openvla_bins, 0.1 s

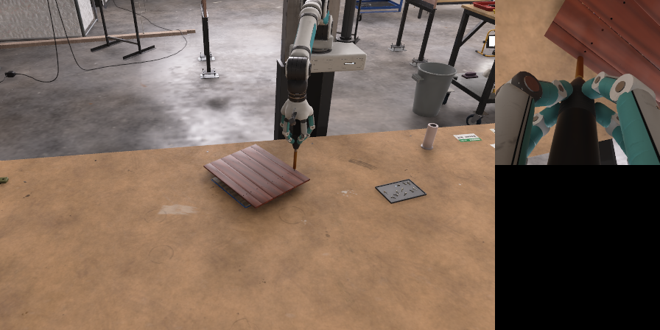R 172 -98 1368, 6 81 59, -36 -53 77, 26, tips 0 -22 146, 21 -7 147, 13 17 146, -12 17 146, -20 -7 146. Base. Camera 864, 0 -83 -56

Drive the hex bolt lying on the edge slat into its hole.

128 128 128 128 128 128 19 128 128 128 128 128 128 128 128 128 128 128 128 128 128 128 128 128 128
